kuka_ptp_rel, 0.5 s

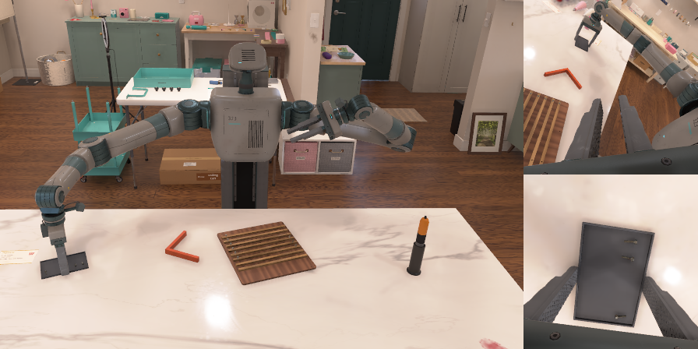R joints 75 56 -71 55 -101 90 -116, 665 -629 774, 0 0 -100, 92 38 0, 96. L joints 76 66 -42 124 -43 64 17, 435 158 1151, -1 -91 -42, -70 -29 65, 24. Torso joints 583. Base. Camera 1974 -41 1775, -89 5 -45, 5 100 3

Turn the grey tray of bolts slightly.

R: PTP_REL {A1 -0.08, A2 -0.19, A3 -0.03, A4 -0.43, A5 -0.02, A6 -0.11, A7 -0.01}
R: GRIP(111.5)
L: PTP_REL {A1 0.03, A2 -0.09, A3 -0.05, A4 -0.05, A5 -0.07, A6 0.02, A7 0.04}
